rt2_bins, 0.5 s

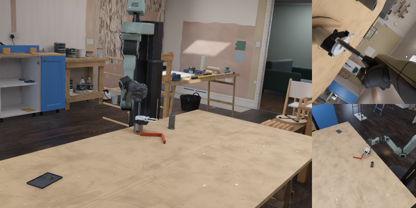R 488 444 223, 87 49 -6, -49 87 -2, 0, tips 44 75 124, 27 47 79, 7 47 79, -13 44 72. Base. Camera 1903 1707 615, -77 -60 -22, -63 77 7

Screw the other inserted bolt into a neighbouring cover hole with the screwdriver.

0 119 143 127 127 128 186 255 128 128 128 128 129 129 129 128 127 128 128 128 128 128 128
